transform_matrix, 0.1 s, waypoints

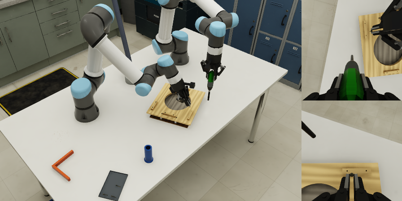R 518 -27 134, 45 19 -87, 38 -93 -1, 6. L 578 90 283, 1 -1 -100, -97 -25 -1, 30. Camera 1286 -1001 1202, -56 51 -65, 69 72 -3
right matrix: 0.810 0.376 0.450 0.518 0.322 -0.927 0.194 -0.027 0.489 -0.012 -0.872 0.134; gripper: 0.006
left matrix: 0.255 -0.967 0.010 0.578 -0.967 -0.255 -0.015 0.090 0.017 -0.006 -1.000 0.283; gripper: 0.030

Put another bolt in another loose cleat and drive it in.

right matrix: 0.812 0.372 0.449 0.519 0.314 -0.928 0.201 -0.018 0.492 -0.022 -0.870 0.127; gripper: 0.005
left matrix: 0.261 -0.965 0.009 0.578 -0.965 -0.261 -0.006 0.089 0.008 -0.007 -1.000 0.285; gripper: 0.018
